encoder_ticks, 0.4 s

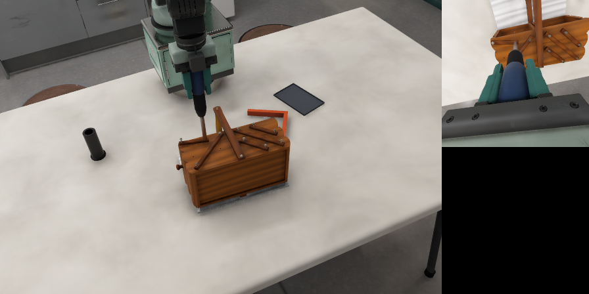R joints 8 24 -4 101 1 54 -7, 467 -122 323, 2 -1 -100, 9 100 -1, 35. Camera 1240 -337 920, -67 22 -70, 39 92 -8
2141,2321,2007,3192,2063,2664,1969,35

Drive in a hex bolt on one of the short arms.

2128,2328,2004,3194,2051,2661,1984,0
